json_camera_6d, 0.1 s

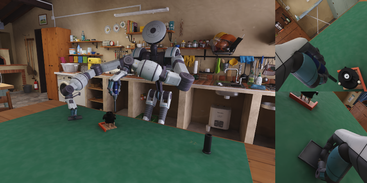R -556 230 1387, -2 98 21, 49 19 -85, 5, tips 24 40 133, 27 77 136, 9 54 92. L -166 11 1159, -5 98 17, 60 -11 79, 26, tips 21 -34 153, 34 -79 154, 8 -81 154. Base. Camera 531, 2 -98 -21
{"right": {"position": [-0.556, 0.230, 1.387], "rotation": [0.872, -0.083, 0.482, 0.489, 0.193, -0.851], "gripper": 0.005, "thumb": [0.024, 0.040, 0.133], "index": [0.027, 0.077, 0.136], "middle": [0.009, 0.054, 0.092]}, "left": {"position": [-0.166, 0.011, 1.159], "rotation": [-0.797, -0.141, 0.588, 0.603, -0.112, 0.790], "gripper": 0.026, "thumb": [0.021, -0.034, 0.153], "index": [0.034, -0.079, 0.154], "middle": [0.008, -0.081, 0.154]}, "base": [0.000, 0.000, 0.000]}

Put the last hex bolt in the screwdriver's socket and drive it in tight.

{"right": {"position": [-0.554, 0.231, 1.384], "rotation": [0.872, -0.082, 0.482, 0.489, 0.193, -0.851], "gripper": 0.005, "thumb": [0.024, 0.040, 0.133], "index": [0.027, 0.077, 0.136], "middle": [0.009, 0.055, 0.092]}, "left": {"position": [-0.166, 0.010, 1.159], "rotation": [-0.797, -0.141, 0.588, 0.603, -0.112, 0.790], "gripper": 0.012, "thumb": [0.023, -0.061, 0.144], "index": [0.032, -0.069, 0.151], "middle": [0.008, -0.066, 0.147]}, "base": [0.000, 0.000, 0.000]}
